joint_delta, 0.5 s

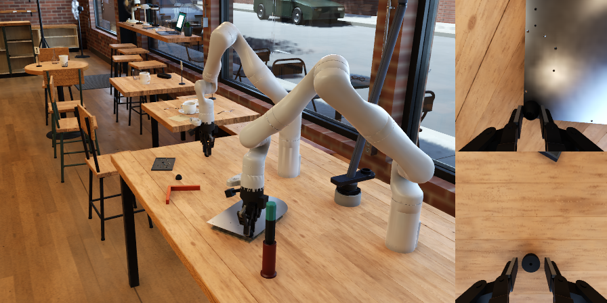R joints -35 42 33 110 -36 38 91, 292 -690 798, 0 0 -100, 0 -100 0, 42. L joints 8 47 -38 98 43 48 -6, 488 92 818, 6 3 -100, -86 -50 -7, 26. Camera 1146 1254 1576, -42 -84 -35, -90 44 0

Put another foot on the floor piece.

R501500499503499494499476 L501502502501502497499474
